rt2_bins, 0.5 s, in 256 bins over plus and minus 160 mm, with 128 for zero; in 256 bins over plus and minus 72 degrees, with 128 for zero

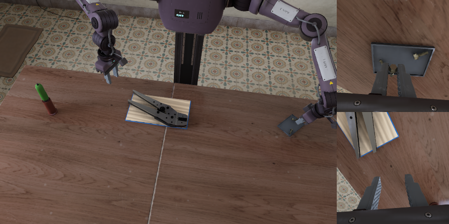R 420 -292 259, 0 0 -100, 92 -39 0, 38. L 372 579 53, -22 -21 -95, 70 -71 0, 14. Base. Camera 1206 58 1170, -58 -8 -81, -15 99 1

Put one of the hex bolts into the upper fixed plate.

0 128 128 128 128 128 128 167 128 128 131 127 128 128 255 128 128 128
